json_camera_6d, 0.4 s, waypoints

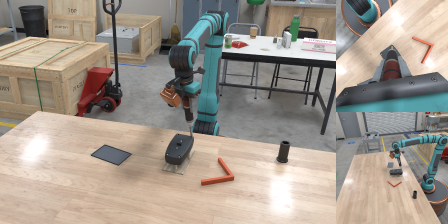R 81 -18 1291, 14 81 57, 75 29 -59, 33. Camera 787, 1 -90 -44
{"arm": {"position": [0.081, -0.018, 1.291], "rotation": [0.646, -0.510, 0.569, 0.752, 0.291, -0.592], "gripper": 0.033}}

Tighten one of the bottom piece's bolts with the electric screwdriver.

{"arm": {"position": [0.126, -0.015, 1.285], "rotation": [0.662, -0.379, 0.646, 0.739, 0.472, -0.480], "gripper": 0.000}}
